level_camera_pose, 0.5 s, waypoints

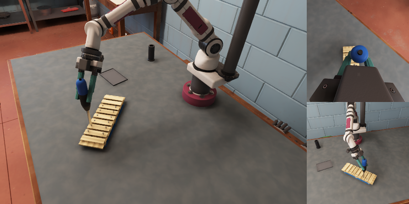R -232 493 579, -18 82 -54, -95 0 32, 34. Camera 685, 3 66 75, 100 -4 0
R442623395482582446405500532034

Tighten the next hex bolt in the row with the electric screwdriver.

R442625395482582446405500532000
